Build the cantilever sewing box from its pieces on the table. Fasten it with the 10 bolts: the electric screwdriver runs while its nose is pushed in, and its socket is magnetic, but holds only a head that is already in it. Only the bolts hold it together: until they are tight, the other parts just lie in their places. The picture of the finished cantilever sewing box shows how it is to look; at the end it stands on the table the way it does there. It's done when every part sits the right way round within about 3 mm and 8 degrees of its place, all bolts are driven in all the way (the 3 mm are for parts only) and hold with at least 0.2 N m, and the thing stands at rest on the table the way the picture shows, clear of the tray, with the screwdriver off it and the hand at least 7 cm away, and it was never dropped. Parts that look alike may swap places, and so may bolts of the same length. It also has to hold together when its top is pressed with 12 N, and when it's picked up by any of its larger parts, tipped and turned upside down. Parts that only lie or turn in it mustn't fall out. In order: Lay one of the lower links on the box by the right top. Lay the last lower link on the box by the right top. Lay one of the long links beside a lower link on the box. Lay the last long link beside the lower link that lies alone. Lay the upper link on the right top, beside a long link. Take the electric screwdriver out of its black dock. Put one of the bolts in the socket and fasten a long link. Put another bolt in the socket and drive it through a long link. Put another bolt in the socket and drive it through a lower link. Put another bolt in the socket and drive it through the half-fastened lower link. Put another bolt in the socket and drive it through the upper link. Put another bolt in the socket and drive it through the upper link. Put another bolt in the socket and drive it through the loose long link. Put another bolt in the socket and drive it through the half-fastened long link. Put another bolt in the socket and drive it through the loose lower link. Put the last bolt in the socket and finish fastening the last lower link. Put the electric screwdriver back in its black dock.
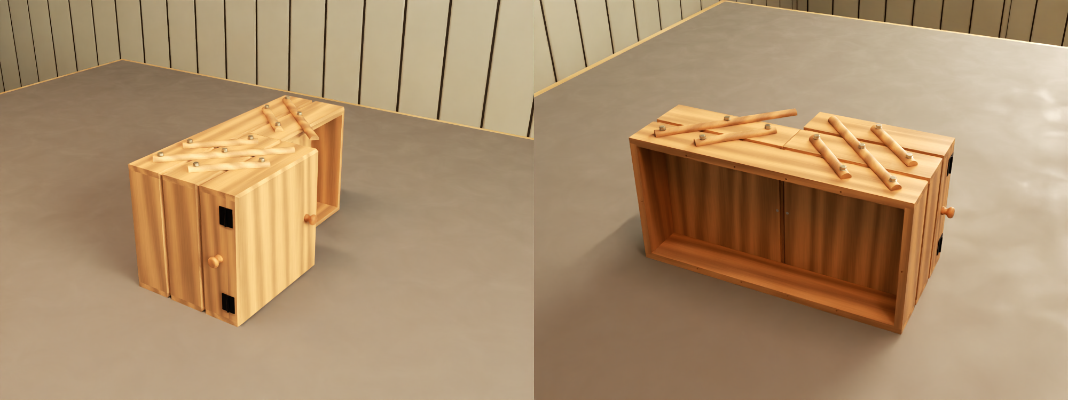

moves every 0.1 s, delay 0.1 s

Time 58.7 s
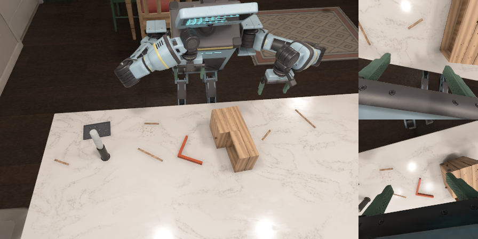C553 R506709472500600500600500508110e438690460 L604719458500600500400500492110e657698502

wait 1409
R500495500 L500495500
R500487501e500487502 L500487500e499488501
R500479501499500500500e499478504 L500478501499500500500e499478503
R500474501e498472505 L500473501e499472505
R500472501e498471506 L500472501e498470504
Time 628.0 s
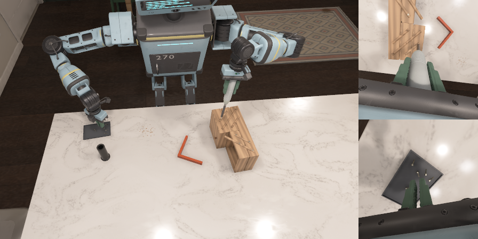C553 R388777451500600499587500451007e343691507 L550706446488598483401487492032e621676490

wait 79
R500502500 L500500500
R501504500 L499502500
R501508500500499500500 L499503500
R501511500 L499504501
R500513499500499500500 L499504501
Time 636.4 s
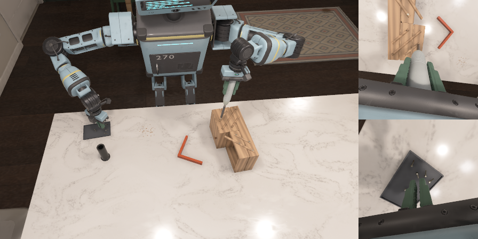C553 R388780451500600499587500451007e343692506 L550708446488598483401487492032e621676490

R500513499500499500500 L499504500
R500512499 L499503500
R500509500 L500503500
R499506500 L500502501
R500504500 L500502501
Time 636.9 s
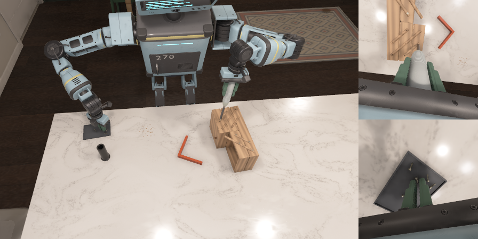C553 R388786451500600500588500452007e344695504 L549710446488598483401487492032e621677490

R500502499
R500501499500499500492 L500502499502500499500
L499502497503500498500
L497502495505500497500
L495501493506500496500
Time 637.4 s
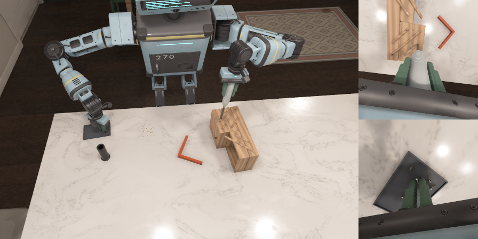C553 R388786451500600500588500453008e344696504 L549710446489598484401488491032e621677489

L495501493507500495500
L495502493507500496500
L495501494506500496500
L494501494506500496500
L494501494506500497500
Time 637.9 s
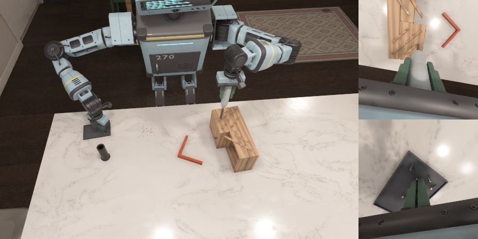C553 R388786451500600500588500453002e344696504 L546709442497600494401496490032e614676481

L496502495505500498500
L498503497
hold
hold
hold
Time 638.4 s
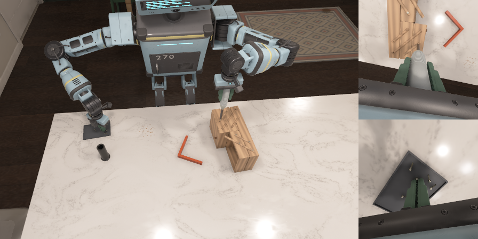C553 R388786451500600500588500453002e344696504 L545709440500600499401500490032e610675476

L499503500
hold
hold
hold
hold
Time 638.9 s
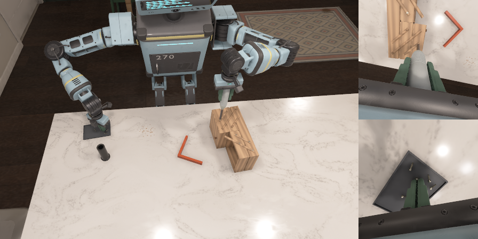C553 R388786451500600500588500453002e344696504 L545709440499600499401499490032e610675476

hold
hold
hold
hold
hold
